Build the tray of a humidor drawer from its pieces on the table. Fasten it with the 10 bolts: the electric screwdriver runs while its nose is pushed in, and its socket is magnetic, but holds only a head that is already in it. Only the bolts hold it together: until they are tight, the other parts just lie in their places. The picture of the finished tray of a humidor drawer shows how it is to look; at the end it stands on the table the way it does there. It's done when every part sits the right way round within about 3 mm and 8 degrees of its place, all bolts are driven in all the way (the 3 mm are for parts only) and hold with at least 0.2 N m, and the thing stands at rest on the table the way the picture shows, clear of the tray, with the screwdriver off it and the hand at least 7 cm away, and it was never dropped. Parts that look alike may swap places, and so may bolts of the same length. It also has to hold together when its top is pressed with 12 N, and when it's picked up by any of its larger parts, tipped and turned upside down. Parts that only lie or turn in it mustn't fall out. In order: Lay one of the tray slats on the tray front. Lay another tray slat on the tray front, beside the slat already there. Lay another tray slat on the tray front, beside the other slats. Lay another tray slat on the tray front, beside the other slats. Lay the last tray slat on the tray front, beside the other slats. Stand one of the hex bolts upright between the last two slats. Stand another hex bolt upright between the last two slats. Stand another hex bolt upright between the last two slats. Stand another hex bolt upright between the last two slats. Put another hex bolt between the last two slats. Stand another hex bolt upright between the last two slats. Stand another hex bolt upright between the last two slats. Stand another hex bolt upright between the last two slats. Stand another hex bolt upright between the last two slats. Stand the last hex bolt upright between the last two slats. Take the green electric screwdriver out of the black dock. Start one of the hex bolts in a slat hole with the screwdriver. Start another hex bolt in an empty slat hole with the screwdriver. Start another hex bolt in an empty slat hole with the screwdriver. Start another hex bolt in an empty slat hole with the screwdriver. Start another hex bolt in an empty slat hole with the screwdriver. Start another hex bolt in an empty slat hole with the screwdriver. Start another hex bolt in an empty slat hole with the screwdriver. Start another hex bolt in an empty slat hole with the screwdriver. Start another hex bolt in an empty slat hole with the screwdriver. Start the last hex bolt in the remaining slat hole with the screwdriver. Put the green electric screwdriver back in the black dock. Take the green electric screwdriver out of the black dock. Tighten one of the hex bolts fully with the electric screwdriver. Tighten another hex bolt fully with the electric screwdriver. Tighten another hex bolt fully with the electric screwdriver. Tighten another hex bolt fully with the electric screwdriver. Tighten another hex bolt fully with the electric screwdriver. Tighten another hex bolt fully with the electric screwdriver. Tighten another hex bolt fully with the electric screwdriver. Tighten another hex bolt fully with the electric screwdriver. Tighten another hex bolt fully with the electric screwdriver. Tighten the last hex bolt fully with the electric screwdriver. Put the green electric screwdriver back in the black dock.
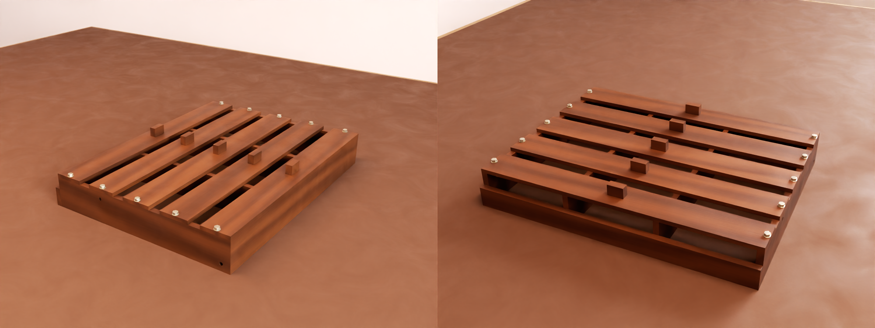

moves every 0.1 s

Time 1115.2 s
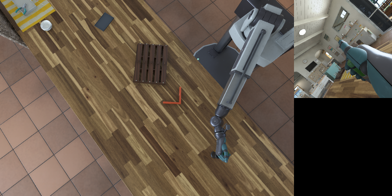C578 R613783225569492428428488432000t565595579i521542580m505539578r489538577l472542577e609788302

R465497540500504500500
R466497541501504500500
R467496541501504500500
R468497541500504500500
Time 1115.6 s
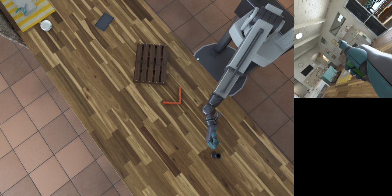C578 R599782243564492424424489437000t565595579i521542580m505539578r489538577l472542577e601787318

R469498539500504501500
R469499538500504501500
R470499539500504500500m500499494r500499495
R470499542500504500500
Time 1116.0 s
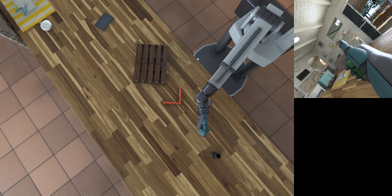C578 R586781259559492420420488442000t565595579i521542580m505539578r489538577l472542577e594786333

R471499544500504500500
R472500544500503500500
R473500545500504500500
R473501545500504500500
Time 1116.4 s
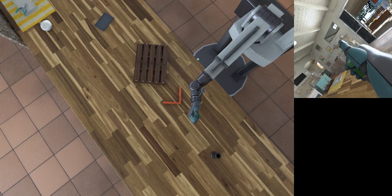C578 R574782278554492416416488447000t565595579i521542580m505538578r489538577l472542577e588786350

R474501545500504500500
R475501545500504500500
R475500545500504500500
R475500545501504500500
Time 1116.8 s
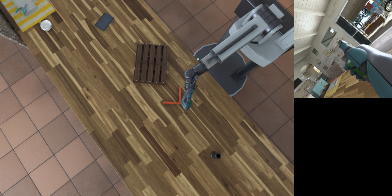C578 R563782297549491413413488452000t565595579i521542580m505538578r489537577l472542577e583786366

R477500547501504500500
R479500548500504500500
R479502548500504500500
R480504548500504500500
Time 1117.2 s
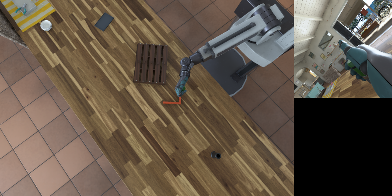C578 R554782317543491410410489458000t565595579i521542580m505538578r489537577l472542577e579786383

R481504548500504500500
R482503549500504500500
R484503550501504500500
R485503549501504500500
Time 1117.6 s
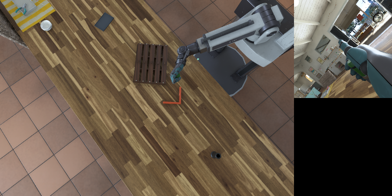C578 R546784338537491408407489464000t565595579i521542580m505538578r489537577l472542577e576788400

R485504550500505500500l500499498
R486505551500504500500
R487506552501504500500
R488505551501504500500r500499495
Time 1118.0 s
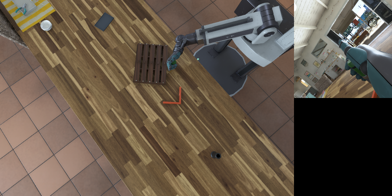C578 R541786360530491405405490471000t565595579i521542580m505538578r489537577l472541576e575789417

R489505550500505501500
R489506550500505501500
R490507549500504500500
R491507549501504500500m500499494
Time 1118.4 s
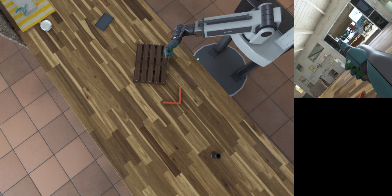C578 R536789381523491403403489478000t565595579i521542580m505538578r489537576l472541576e574791433

R492507550501505500500
R493507551500505500500i500498494
R493508550500504500500
R494509548501504500500r500499495
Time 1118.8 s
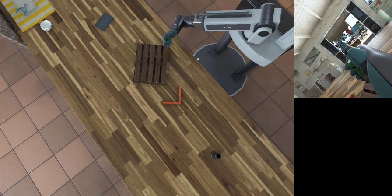C578 R533792403516491402402489485000t565595579i521541580m505538578r489537576l472541576e574794450

R495510541501504500500
R497510532501503500500
R498511517m500499494
R499512505
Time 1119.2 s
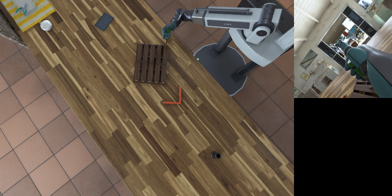C578 R532796417512491401401490489000t565595579i521541580m505538578r489537576l472541576e575798461

R499508500500500500500l501499498
Rm501499493
hold
Rr500499495l500499498
hold
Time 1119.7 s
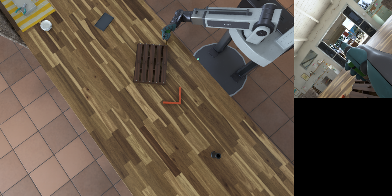C578 R532798417512490401401490489000t565595579i521541580m505537577r489536576l472541576e575800461

hold
Rr500499494
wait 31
R499500498
R498500496
R498500494
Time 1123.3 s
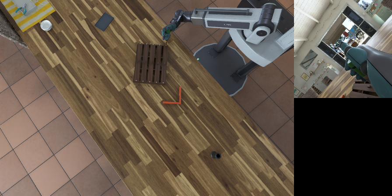C578 R532799417512490401401490489000t565595579i521541580m505537577r489536576l472541576e574800460

R498499494
R498499494
hold
hold
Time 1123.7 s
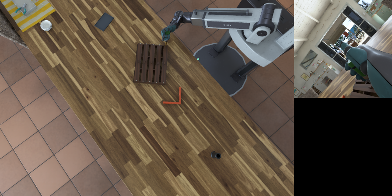C578 R531798415512490401401490489000t565595579i521541580m505537577r489536576l472541576e574800459

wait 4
R499501499
R499502499
R499503499
R500503499
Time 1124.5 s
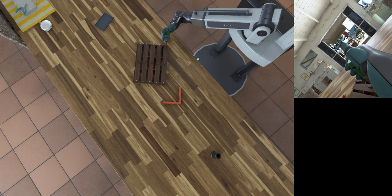C578 R531799415512490401401490489000t565595579i521541580m505537577r489536576l472541576e574801459

R500503498
R499502498
R499503498
R499503498
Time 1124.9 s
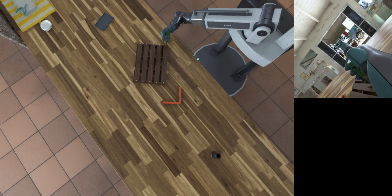C578 R531800415512491401401489489000t565595579i521541580m505537577r489536576l472541576e574801459

hold
R498502498
hold
Rl500499498
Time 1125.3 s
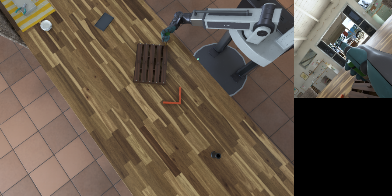C578 R531800414512492401401490489000t565595579i521541580m505537577r489536576l472540576e573801458

hold
hold
R500502499l500499498
hold
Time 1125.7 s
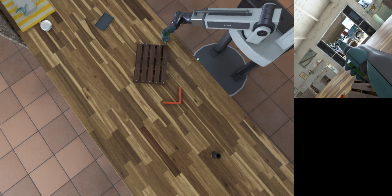C578 R531801414512493401401490489000t565595579i521541580m505537577r489536576l472540575e574801459

R499502499
hold
R499502499
hold
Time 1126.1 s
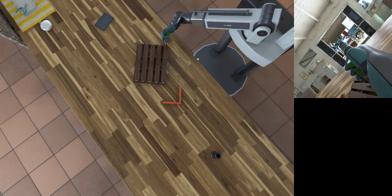C578 R531801414512493401401490489000t565595579i521541580m505537577r489536576l472540575e574801459

R499503499
Rl500499497
R499502499
R499501499499500500500
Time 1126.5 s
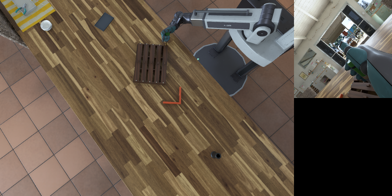C578 R531801414512493401401490489000t565595579i521541580m505537577r489536576l472540575e574801459

hold
R499502499
hold
R499502499
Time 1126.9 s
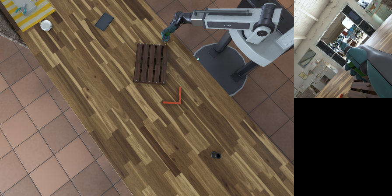C578 R531801414511493401401490489000t565595579i521541580m505537577r489536576l472540575e574801459

R499503499
hold
hold
hold
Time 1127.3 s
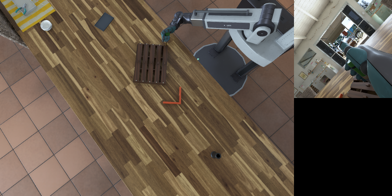C578 R531801414511493401401490489000t566595579i521541580m505537577r489536576l472540575e574801459

hold
hold
hold
hold
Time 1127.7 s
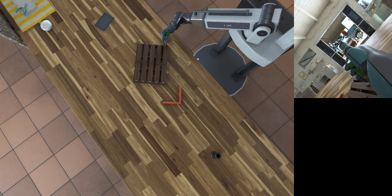C578 R531801414511493401401490489000t566595579i521541580m505537577r489536576l472540575e574801459

R499503499
hold
hold
hold
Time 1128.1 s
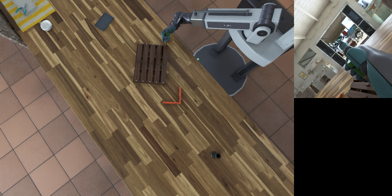C578 R531802414512493401401490489000t566595579i521541580m505537577r489536576l472540575e574802459

hold
hold
hold
hold
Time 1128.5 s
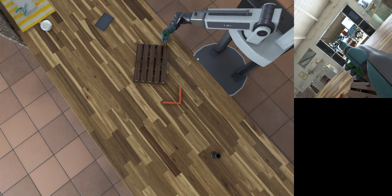C578 R531802414512493401401490489000t566595579i521541580m505537577r489536576l472540575e574802459

hold
R499503499
hold
hold
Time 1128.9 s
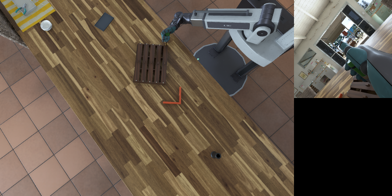C578 R531802414512493401401490489000t566595579i521541580m505537577r489536576l472540575e574802459

hold
hold
hold
hold
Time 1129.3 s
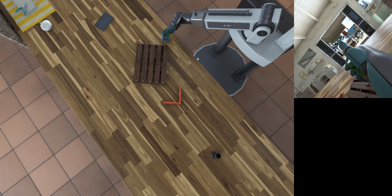C578 R531802414512493401401490489000t566595579i521541580m505537577r489536576l472540575e574802459

hold
Ri501499494m500500493r500499494
hold
hold
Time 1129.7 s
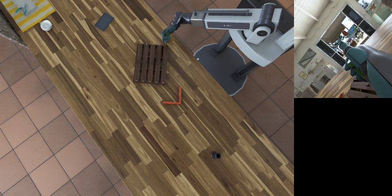C578 R531802414512493401401490489000t566595579i522540580m505536577r489535575l472539575e574802459

hold
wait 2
R499500500
R499498501
R498498502498500499500
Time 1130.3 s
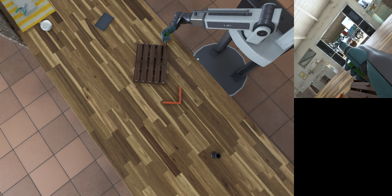C578 R531801414512493401401490489000t566595579i522540580m505536577r489535575l472539575e574802459

R496498503497500498500
R492498504497500495500
R487498504497500492500
R483498505496500490500
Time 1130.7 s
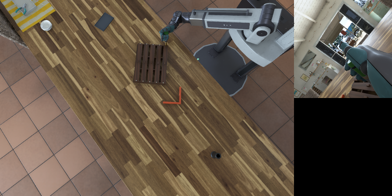C578 R528801416511488401401497489000t566595579i522540580m505536577r489535575l472539575e571802460

R480498507495501488500i500499493
R479499508495501486500
R479501507495500486500
R479503506495500487500
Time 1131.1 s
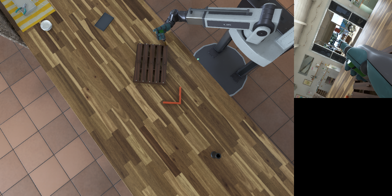C578 R519800420508478403402515489000t566595579i521540580m505536577r489535575l472539575e565802463

R481504506496500488500
R485503504497500490500
R489502503498501492500
R493498501
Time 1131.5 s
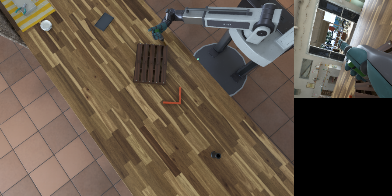C578 R513802422504471404405528488000t566595579i521540579m505536577r489535575l472539575e560802464

R496494500
R498491499501500501500
R500490498502500503500
R503490496503500506500
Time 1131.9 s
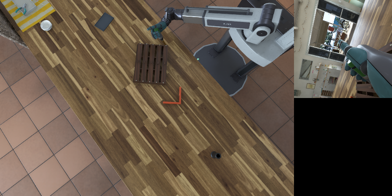C578 R512798423504472404405527488000t566595579i521540579m505536577r489535575l472539575e559800465

R506492494504500510500
R507494492505500513500
R508495491506500515500
R509495491507500516500
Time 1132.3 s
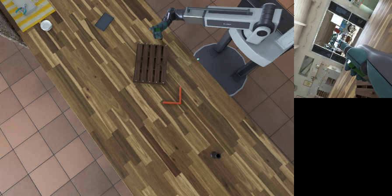C578 R515796420508480402401510490000t566595579i521540579m505536577r489535575l472539575e561798463

R510497492507500515500
R508499493506500513500
R506502494504500511500
R503506495
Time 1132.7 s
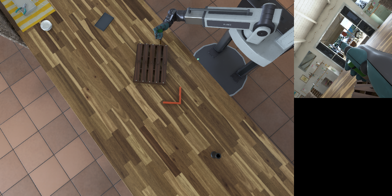C578 R519796417511490401401491490000t566595579i521540579m505536577r489535575l472539575e563799461

R500509497501500502500
R499506499
hold
R500500499
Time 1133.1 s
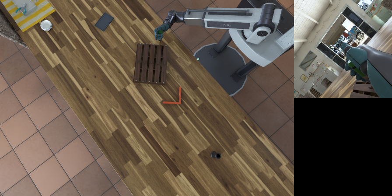C578 R519798416511490401401489490000t566595579i521540579m505536577r489535575l472539575e562801461

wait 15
R499500499
R498501499
R498502500
R498503500
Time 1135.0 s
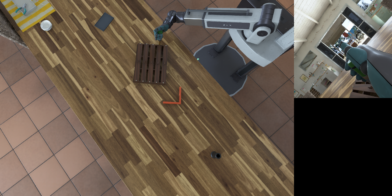C578 R519799417511490401401489490000t566595579i521540579m505536577r489535575l472539575e562801461

R499503499
R499503498
R499503498
R499503498501500500500
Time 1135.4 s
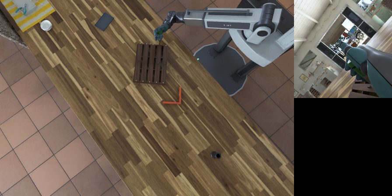C578 R518800416511491401401489490000t566595579i522540579m505536577r489535575l472539575e562802461

R499503498
hold
R499502499
R499502499
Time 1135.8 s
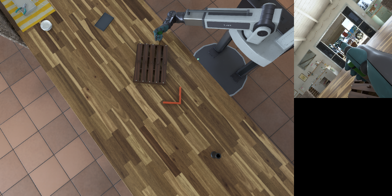C578 R518800416511492401401489490000t566595579i522540579m505536577r489535575l472539575e562802460

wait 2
R499502499
hold
R499502499
R499502499
hold
R499502499
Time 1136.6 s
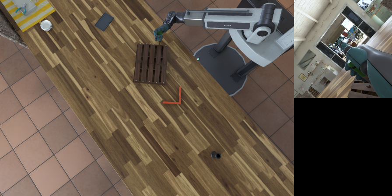C578 R518801416511492401401489490000t566595579i522540579m505536577r489535575l472539575e562802460

hold
R499503499
hold
hold
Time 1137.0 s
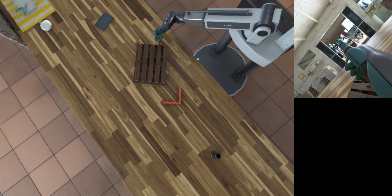C578 R518801416511492401401489490000t566595579i522540579m505536577r489535575l472539575e562803460

hold
hold
hold
R499502500
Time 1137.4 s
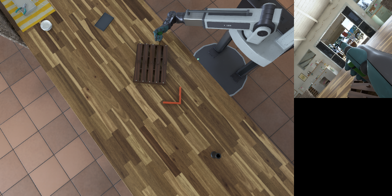C578 R518801416511492401401489490000t566595579i522540579m505536577r489535575l472539575e562803460

hold
hold
R499503499
hold
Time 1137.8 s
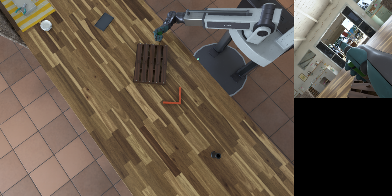C578 R518801416511492401401489490000t566595579i522540579m505536577r489535575l472539575e562803460

hold
hold
hold
hold
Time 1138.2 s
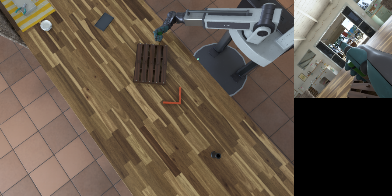C578 R518802416511492401401489490000t566595579i522540579m505536577r489535575l472539575e562803460

hold
hold
hold
R499503500
